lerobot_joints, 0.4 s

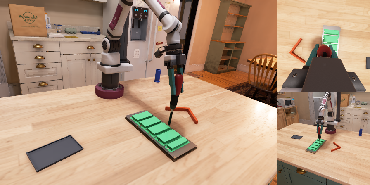R joints -8 21 104 -14 40 -1, 462 53 191, 33 0 -94, 2 -100 0, 34. Camera 863 -447 431, -73 56 -39, 58 81 9
{"j1.pos": -7.8, "j2.pos": 21.4, "j3.pos": 104.1, "j4.pos": -14.5, "j5.pos": 40.4, "j6.pos": -0.6, "grip.pos": 43}

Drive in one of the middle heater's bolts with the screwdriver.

{"j1.pos": -7.9, "j2.pos": 20.7, "j3.pos": 105.3, "j4.pos": -14.5, "j5.pos": 39.7, "j6.pos": -0.2, "grip.pos": 0}
